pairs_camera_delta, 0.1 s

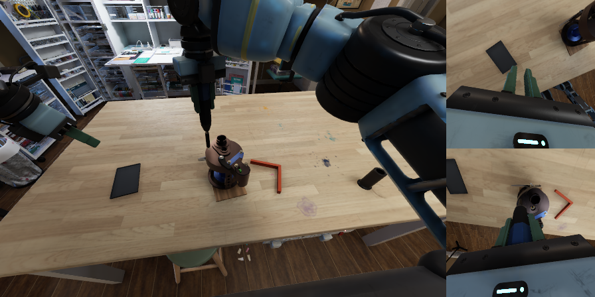R -52 -118 413, 1 72 69, 87 -34 35, 32. L -338 -20 377, 18 42 89, 88 33 -34, 17. Base. Head -6 45. Camera 527, 0 -71 -71

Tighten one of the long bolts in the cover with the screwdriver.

R: position x=+0 y=+1 z=+1 grip=-32 | L: position x=+0 y=+0 z=+0 grip=-1
